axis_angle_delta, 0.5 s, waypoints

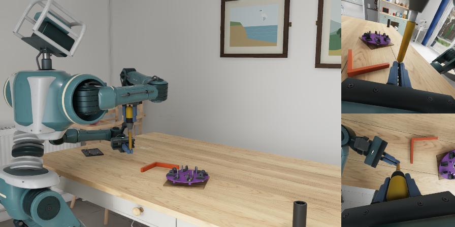R 458 17 241, 0 0 -100, 41 -91 0, 36. L 461 25 86, -34 -92 -22, -94 34 1, 4. Base. Camera -783 -1405 543, 72 68 -14, 68 -73 0

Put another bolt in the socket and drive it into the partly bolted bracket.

right position: 0.0 0.0 0.1; rotation: -0.18 0.81 0.56 0.7; gripper: 0.0
left position: 0.0 0.0 1.0; rotation: -0.91 -0.42 0.02 0.2; gripper: 0.0
base: 0.0 0.0 0.0
